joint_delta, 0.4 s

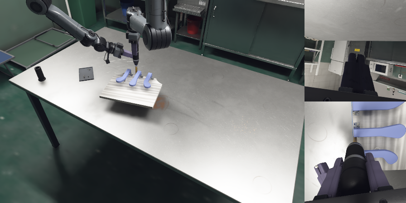R joints -16 13 -42 108 16 -87 -77, 238 -68 255, 0 1 -100, -97 -26 0, 36. L joints 2 23 -66 69 8 11 18, 324 4 164, 53 -70 -47, 80 60 0, 2. Torso joints 760. Base. Camera -762 -586 900, 68 28 -68, 39 -92 1

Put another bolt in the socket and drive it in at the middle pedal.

R499499502495499506500464 L500500500500500500500499 B500500500
